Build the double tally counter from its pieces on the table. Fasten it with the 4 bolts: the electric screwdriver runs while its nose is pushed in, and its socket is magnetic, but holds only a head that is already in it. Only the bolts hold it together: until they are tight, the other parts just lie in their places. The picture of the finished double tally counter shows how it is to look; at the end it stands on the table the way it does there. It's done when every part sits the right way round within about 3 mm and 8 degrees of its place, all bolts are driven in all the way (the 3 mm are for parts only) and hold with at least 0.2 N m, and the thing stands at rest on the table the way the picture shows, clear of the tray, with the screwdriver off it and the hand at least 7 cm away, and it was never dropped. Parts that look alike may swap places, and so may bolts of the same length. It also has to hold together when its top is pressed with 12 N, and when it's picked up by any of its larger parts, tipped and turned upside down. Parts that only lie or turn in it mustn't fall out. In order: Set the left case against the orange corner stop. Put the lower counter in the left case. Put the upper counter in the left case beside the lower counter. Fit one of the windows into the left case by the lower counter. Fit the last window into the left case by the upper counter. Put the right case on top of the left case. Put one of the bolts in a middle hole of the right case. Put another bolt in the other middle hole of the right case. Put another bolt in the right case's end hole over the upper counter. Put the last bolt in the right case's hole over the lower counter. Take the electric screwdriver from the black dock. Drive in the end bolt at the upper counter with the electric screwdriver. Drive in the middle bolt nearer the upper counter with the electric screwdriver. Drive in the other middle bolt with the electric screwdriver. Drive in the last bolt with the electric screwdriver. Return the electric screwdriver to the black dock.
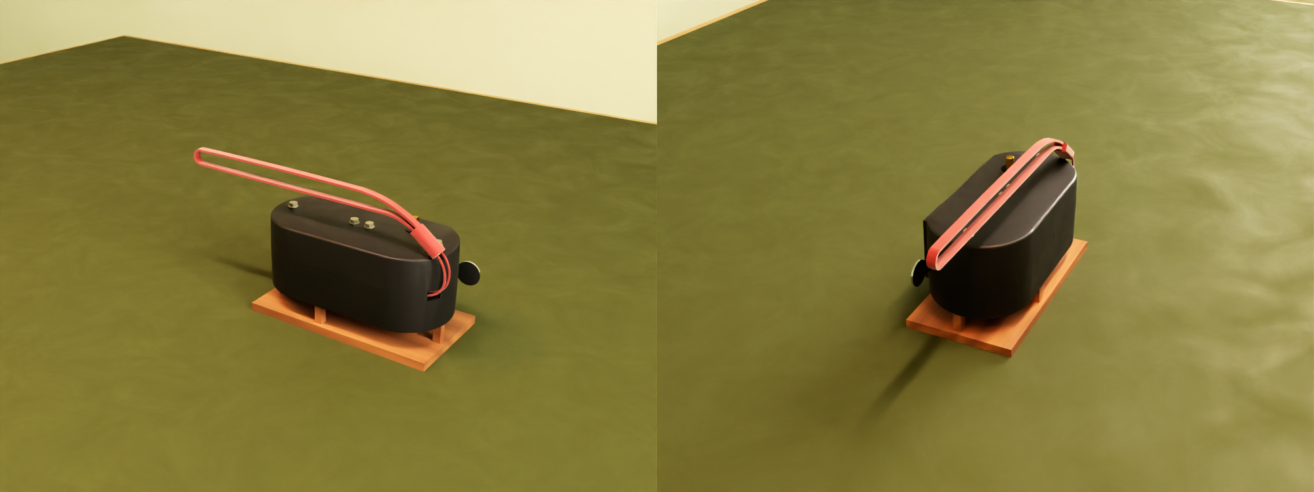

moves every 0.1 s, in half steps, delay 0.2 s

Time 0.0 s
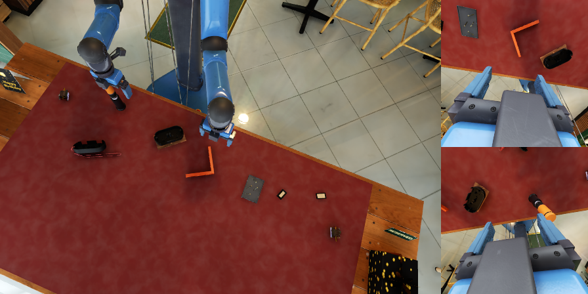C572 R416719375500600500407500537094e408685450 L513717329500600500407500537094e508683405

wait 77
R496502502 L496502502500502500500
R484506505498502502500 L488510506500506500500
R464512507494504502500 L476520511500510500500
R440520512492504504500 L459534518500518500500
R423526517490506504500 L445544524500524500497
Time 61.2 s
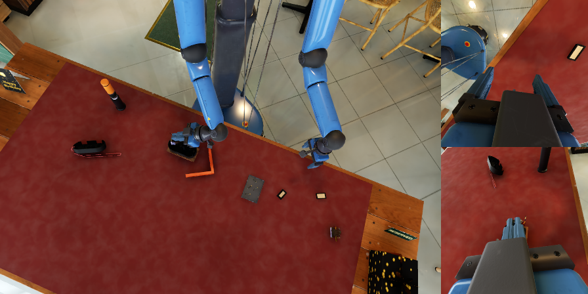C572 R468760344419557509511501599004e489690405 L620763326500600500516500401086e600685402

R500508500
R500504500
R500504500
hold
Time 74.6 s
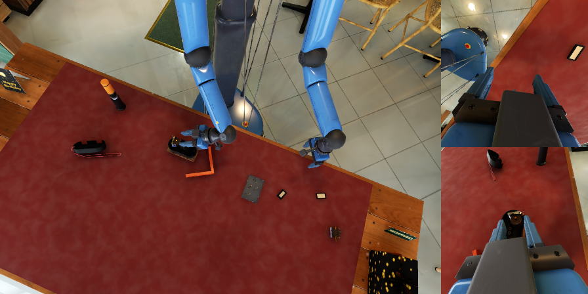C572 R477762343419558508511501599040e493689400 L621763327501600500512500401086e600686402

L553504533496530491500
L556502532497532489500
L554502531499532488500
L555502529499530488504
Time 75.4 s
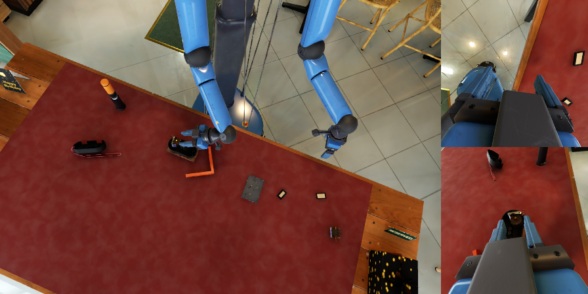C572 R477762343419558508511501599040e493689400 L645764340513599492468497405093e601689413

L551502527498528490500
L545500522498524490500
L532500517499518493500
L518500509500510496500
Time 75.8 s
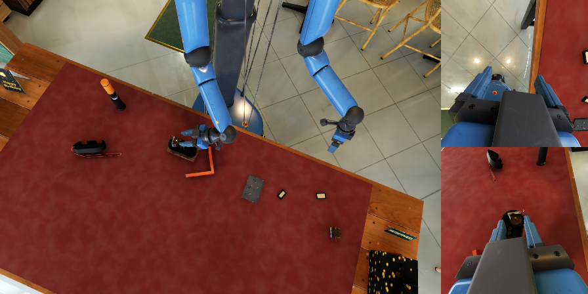C572 R477762343419558508511501599040e493689400 L656765346519597487447499415093e601689418

L507498504499504497500
hold
L499500502500500500500
hold
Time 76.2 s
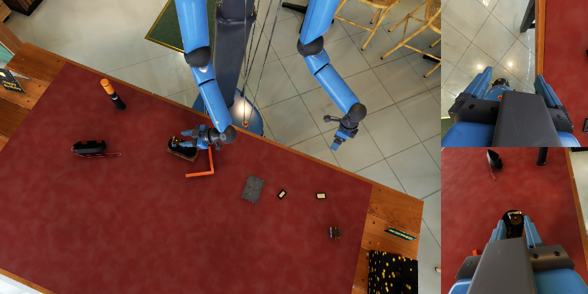C572 R477762343419558508511501599040e493689400 L660764348520597484441500419093e601689419

L500500500
B501503497
B505511488
B511523476
B517535464
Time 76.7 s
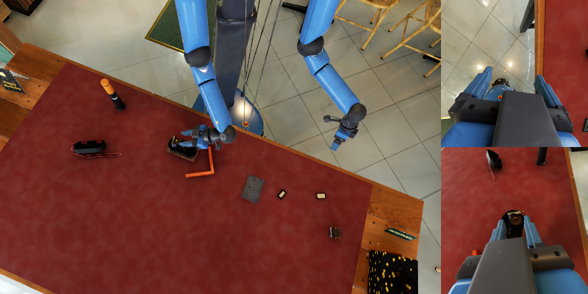C572 R477762343419558509512501599040e493689400 L660764347520597484440500420093e601690419

B522543454
B526549447
B528553443
B528554442
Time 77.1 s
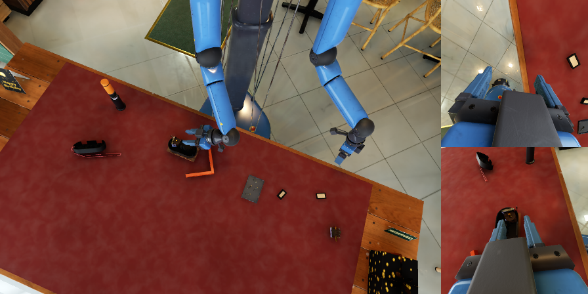C572 R482762345421558519524501597040e504689400 L664764327518597482431499428093e613690408

B527551444
B524545449
B520538457
B515529468
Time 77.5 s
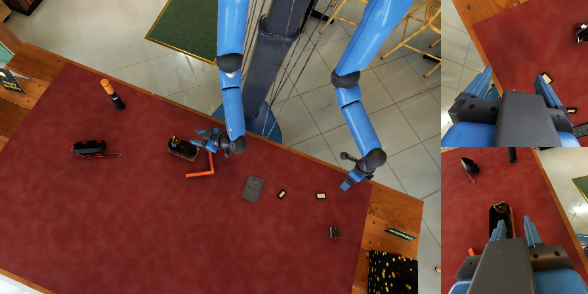C572 R491762346425557532540501592040e522689397 L667765296515597479420499441093e631690385

B509519480
B503508492
B500507493
B500515485
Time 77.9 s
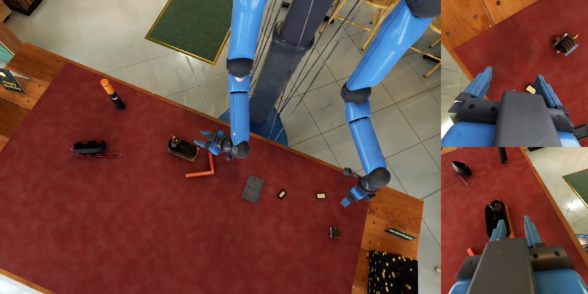C572 R495762345428557539548501588040e531689393 L667765281513597479415500448093e638689371

B501526475
B502535467
B504543459
B504549454
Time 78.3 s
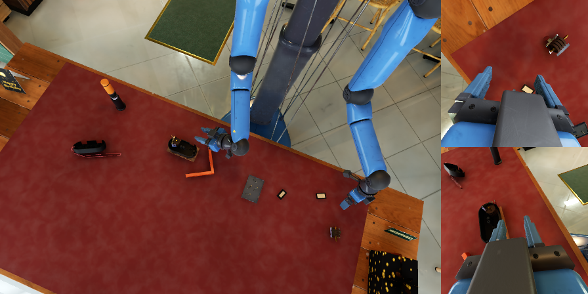C572 R497762350431558542553501585040e536689394 L665764276512597477412500453093e642690367

B504552450
B505553448
B505551449
B504549451
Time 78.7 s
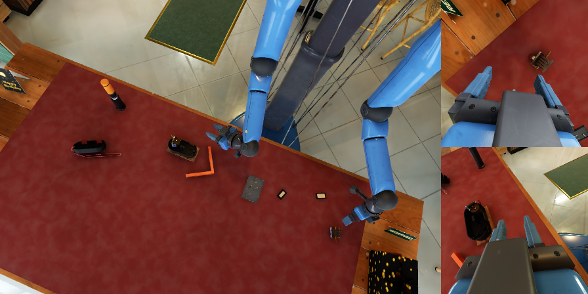C572 R511762355437557552565501576040e553689394 L666765258508597476406499466093e655690352

B503544456
B503537464
B502529472
B501519481
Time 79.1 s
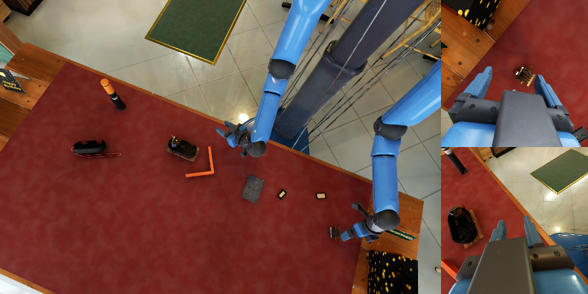C572 R522762360445557561575501566040e571689392 L662765241505597475402499480093e665690335

B500508491
hold
hold
hold
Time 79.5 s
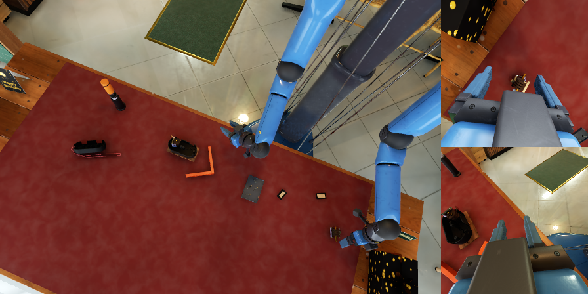C572 R526762361448557563578501563040e578689390 L660765235503597475401499485093e668690328

hold
hold
hold
hold
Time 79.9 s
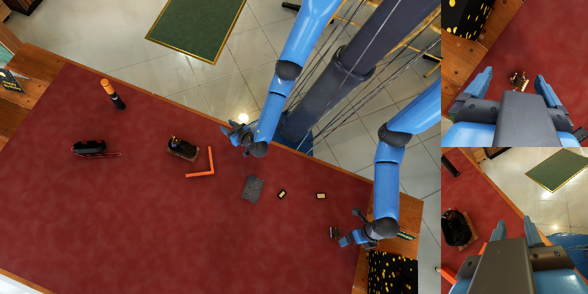C572 R526762362448558563578501563040e578689391 L659764236504597475401500485093e668690328

hold
hold
hold
hold
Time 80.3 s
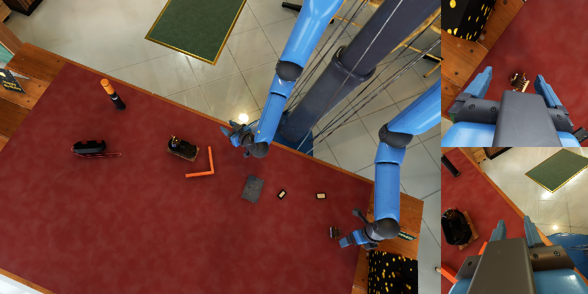C572 R526762361448558563578501563040e578689391 L659765236504597475401500484093e668690328

hold
hold
hold
hold
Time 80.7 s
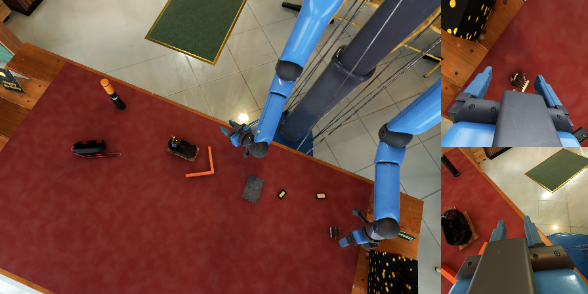C572 R526762361448558563578501563040e578689391 L659765236503597475401500484093e668690328

hold
hold
hold
hold
hold
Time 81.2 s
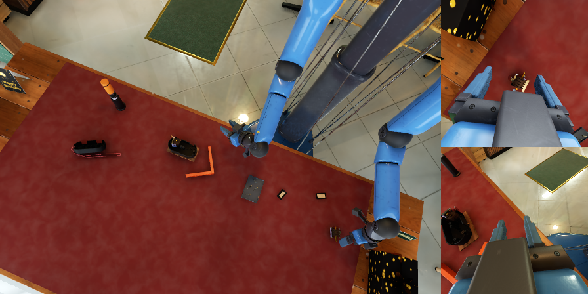C572 R526762361448558563578501563040e578689391 L659765236504597475401500484093e668690328

hold
hold
hold
hold
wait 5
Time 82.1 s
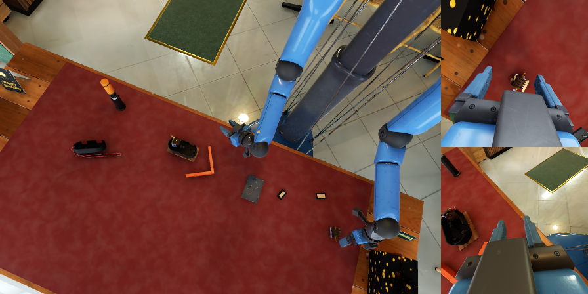C572 R526762361448558563578501563040e578689391 L659765236504597475401500484093e668690328

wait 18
L500500500500500500494
R498498499499498498500 L496498501502500501500
R494494495499492498500 L493496504507500504477
R491488490500484494500 L484494509514502506500
R485482486499476490500 L474492512522502510475
R480478483498472488500 L469488514527502513500
R477476480500468487500 L467486516531502513475
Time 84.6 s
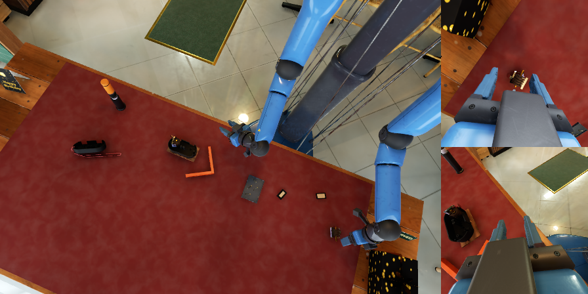C572 R525761360446559560574499568040e579690393 L657764237501598481401498485070e668689326

R477476480500466487500 L465484517531502513500
R477476480498468488500 L465484517531502513483
R477474480498468488500 L465484517531502513500
R477476480498466488500 L465484517532502515495
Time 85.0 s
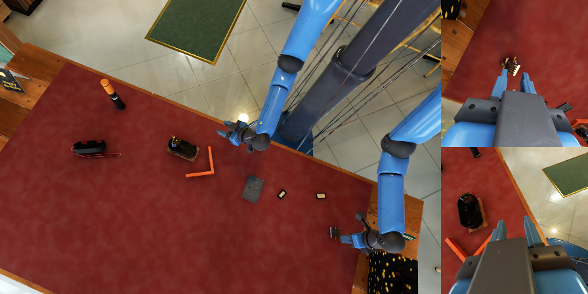C572 R520756356440565546555493583040e581690400 L650761240491600502401491485031e667687317

R480476481498468488500 L467484516532502515500
R482476481500468487500 L469484514529502512500
R482476481500468487500 L474486512524502509500
R482476481498468488500 L484490509517500507500
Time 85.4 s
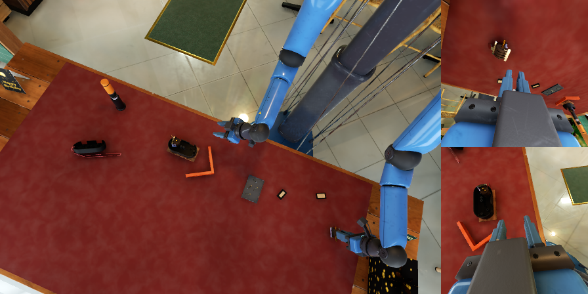C572 R515750351437572529532490594040e583691406 L643758244480594526403484484013e665683306

R483476480498466488500 L491492505508500506500
R484476482498466488500 L496496501502500501503
R484476482498468488500
R482474481498468488500 L500500500500500500500
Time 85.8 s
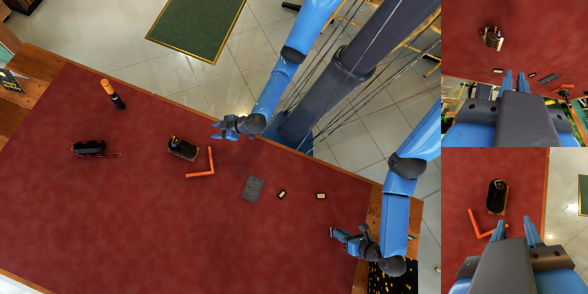C572 R511745347439578513506488599040e584691409 L638755246475589539403481482013e664679300

R482474481500468487500
R483474478500468487500 L500500500500500500495
R483474478498468488500
R483474480498466488500
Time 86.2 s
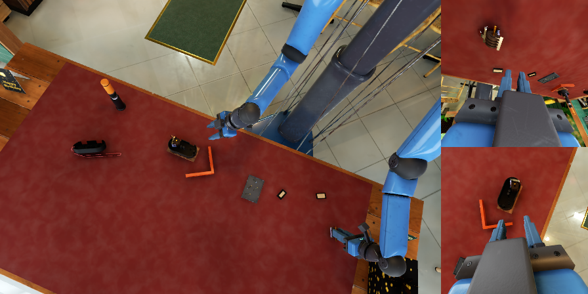C572 R507740343446584498480489597040e585691409 L638755246475589539403481482016e664679299

R484474482500466487500 L501498502500500500505
R486474481500468485500
R487476483498470486500 L500500500
R487478483498470488500
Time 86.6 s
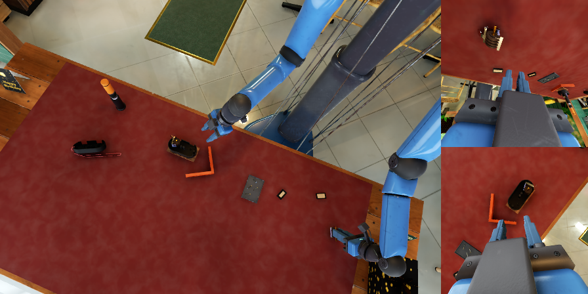C572 R504734338457589485455493589040e582691405 L638755246475589539403481482011e664679299

R490482486501474491500
R493486490500484494500
R496492495499492496500
hold
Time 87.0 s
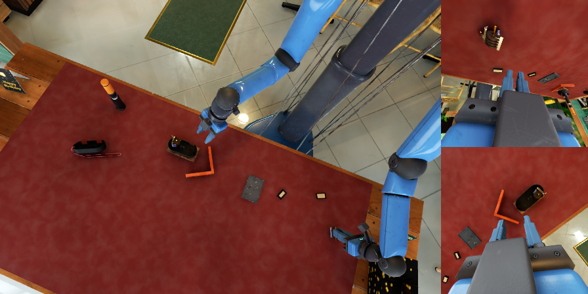C572 R501729334470592477436498577040e577690401 L638755246475589539403481482011e664679299

hold
R500498500500500500500
hold
R499500498
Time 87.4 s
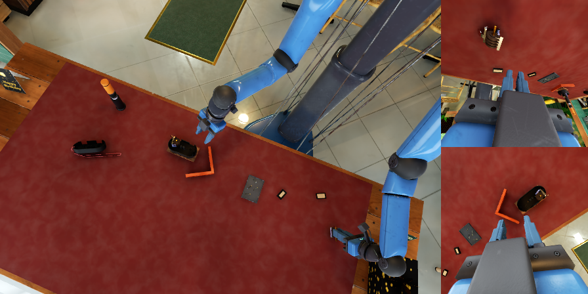C572 R500728334472593475433500575040e575690400 L638755246475589539403481482011e664679299

B498504497
B495513491
B491523483
B488531477
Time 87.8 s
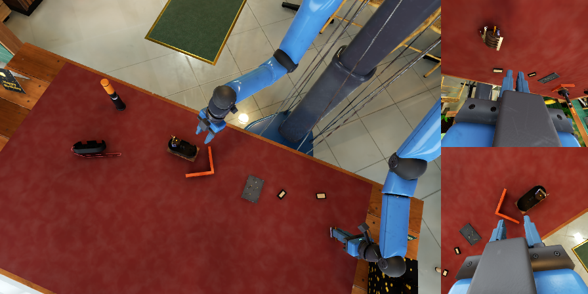C572 R501729334472593475434500575040e576690400 L638755246476589539403481483011e664679299

R510494499 B486536474
B486537474
B488532476
B491524481
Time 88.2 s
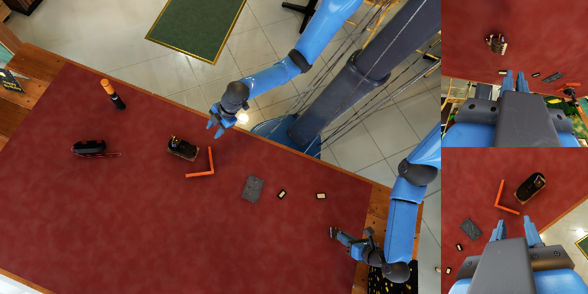C572 R512728340470593477439500579040e590690400 L643755242479589541402481490011e671679294

B495514489
hold
hold
B499501499
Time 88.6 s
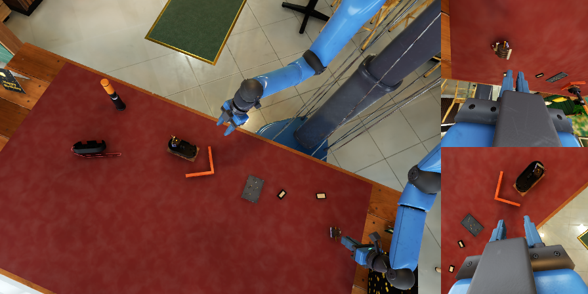C572 R520728343469593479443500582040e602690400 L646756239480589542402481494011e677679289

B498503498
B498504497
B498505497
B498506496
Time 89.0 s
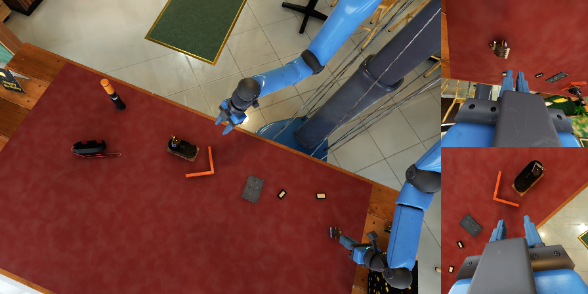C572 R519729344470593479443500583040e602690400 L645755240481589542402481495011e677679289

B498506495
B497507495
B497507495
B497508494
